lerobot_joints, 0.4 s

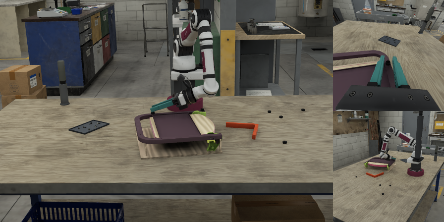R joints -18 54 112 -89 90 -41, 318 -117 94, -10 -93 -35, -99 11 0, 23. Camera 2108 45 635, -95 -6 -29, -5 100 -3
{"j1.pos": -17.6, "j2.pos": 53.7, "j3.pos": 111.7, "j4.pos": -88.7, "j5.pos": 90.2, "j6.pos": -40.6, "grip.pos": 29}

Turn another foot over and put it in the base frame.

{"j1.pos": -22.2, "j2.pos": 45.8, "j3.pos": 108.2, "j4.pos": -78.3, "j5.pos": 88.3, "j6.pos": -49.6, "grip.pos": 29}
